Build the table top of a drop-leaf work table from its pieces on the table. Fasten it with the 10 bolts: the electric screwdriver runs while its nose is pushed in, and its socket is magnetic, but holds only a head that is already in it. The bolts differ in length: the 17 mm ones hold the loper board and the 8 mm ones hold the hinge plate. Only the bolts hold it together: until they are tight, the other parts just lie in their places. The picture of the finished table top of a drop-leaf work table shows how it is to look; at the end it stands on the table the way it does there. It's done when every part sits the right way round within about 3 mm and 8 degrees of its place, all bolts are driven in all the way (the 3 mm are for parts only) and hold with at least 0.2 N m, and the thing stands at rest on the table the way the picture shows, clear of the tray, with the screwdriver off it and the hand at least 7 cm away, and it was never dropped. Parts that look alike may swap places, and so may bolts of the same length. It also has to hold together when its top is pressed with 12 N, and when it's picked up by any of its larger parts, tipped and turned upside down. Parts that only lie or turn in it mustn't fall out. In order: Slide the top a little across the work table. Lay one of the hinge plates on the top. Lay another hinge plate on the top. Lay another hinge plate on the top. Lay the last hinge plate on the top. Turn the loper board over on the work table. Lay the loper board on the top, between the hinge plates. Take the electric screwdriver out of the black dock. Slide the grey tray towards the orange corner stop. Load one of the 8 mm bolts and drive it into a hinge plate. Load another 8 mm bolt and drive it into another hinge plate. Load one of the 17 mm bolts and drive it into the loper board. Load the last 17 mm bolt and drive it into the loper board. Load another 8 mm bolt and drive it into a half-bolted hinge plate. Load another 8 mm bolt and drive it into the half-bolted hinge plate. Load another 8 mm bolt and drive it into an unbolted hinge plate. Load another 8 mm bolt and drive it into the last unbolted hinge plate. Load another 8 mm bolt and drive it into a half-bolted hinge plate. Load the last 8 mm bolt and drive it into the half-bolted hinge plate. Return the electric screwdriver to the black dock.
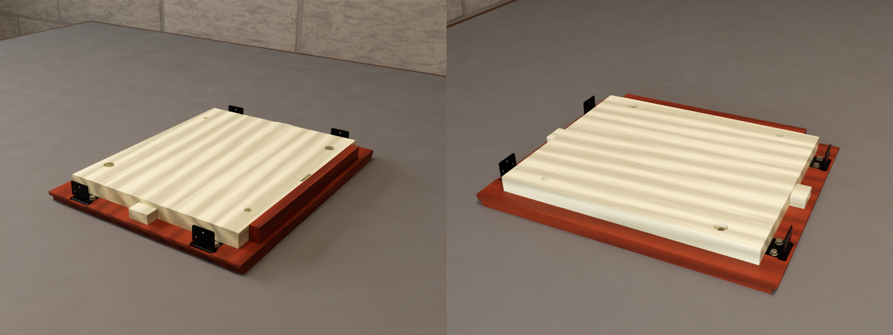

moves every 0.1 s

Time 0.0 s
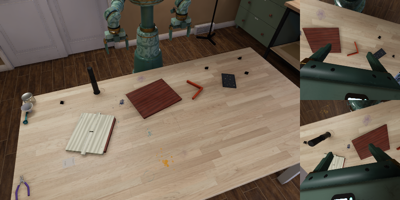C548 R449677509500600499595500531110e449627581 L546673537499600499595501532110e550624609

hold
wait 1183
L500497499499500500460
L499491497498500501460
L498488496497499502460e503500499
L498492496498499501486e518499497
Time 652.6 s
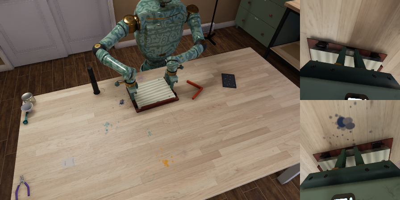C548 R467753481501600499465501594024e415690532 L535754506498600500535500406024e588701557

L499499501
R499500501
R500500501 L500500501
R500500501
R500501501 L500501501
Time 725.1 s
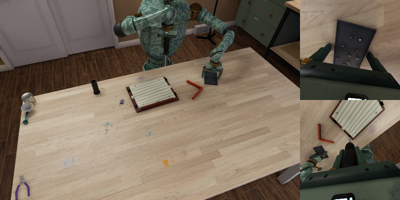C548 R525679519501600501402500521033e457649524 L614757535499600499599501483110e649698598

L500488501
L500485501
L500487500
L500491500500499500460
L500495499500496500460
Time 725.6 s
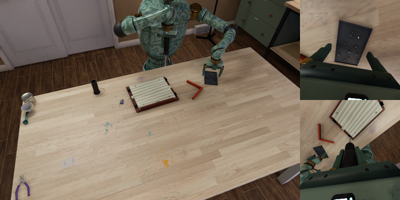C548 R525679520501600501402501521033e457649524 L614751535499600499599501484096e650694597

L501497498500490500460
L501496497500482500460
L501495496500476500460
L501494495500472500482
L501494495500470500500
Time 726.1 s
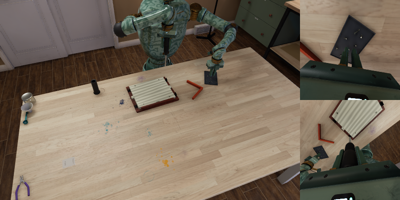C548 R525679520501600501402500521033e457649524 L615749533499600499598501519011e650692596

L501494494500469500500
L501494494500469500500
L501494495500471500500
L501495496500474500500
L501496497500481500500
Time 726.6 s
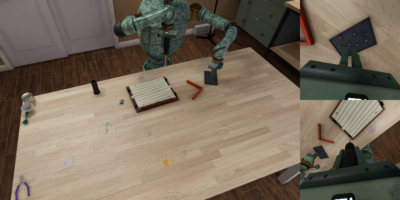C548 R525679520501600501402501521033e457649524 L615747530500600499574500567011e649688593

L501497498500488500500
hold
hold
L500499501499500500500
hold
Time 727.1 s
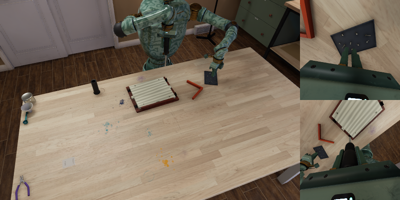C548 R525679519501600501402501521033e457649524 L615746529500600499566501575011e649687593

hold
hold
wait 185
L500501501500500500503
L500505501500499500500
L500510500500498500494
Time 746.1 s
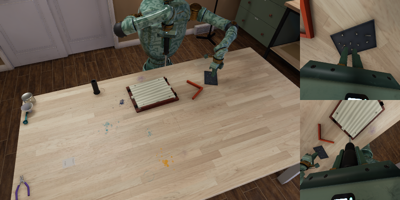C548 R525679520501600501402501521033e457649524 L615747530500600499566501575014e649687593

L501515500500498500500
L501517500500498500500
L500515500500498500500
L500511501
L500508501
